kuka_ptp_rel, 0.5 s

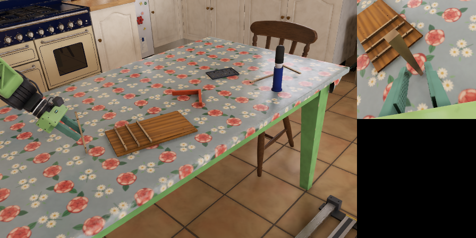R joints -15 55 89 -59 55 134, 976 69 71, 18 -68 -71, -97 -25 -1, 30. Torso joints 609. Base. Camera 230 -563 633, 81 30 -50, 31 -95 -7

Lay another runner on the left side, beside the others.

PTP_REL {A1 0.71, A2 3.91, A3 -10.71, A4 13.76, A5 14.41, A6 2.98}
